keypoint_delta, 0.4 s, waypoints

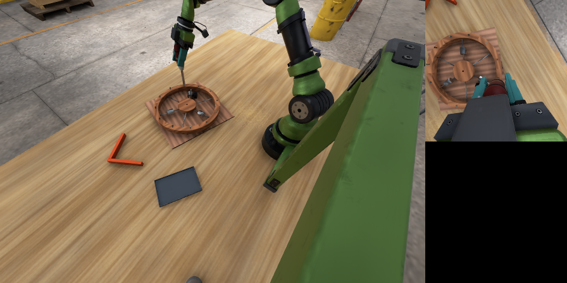R -153 366 672, -36 91 -20, -53 -2 85, 39. Camera 534, 0 83 55, 100 0 0

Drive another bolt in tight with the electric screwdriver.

R500511500496499507506500491
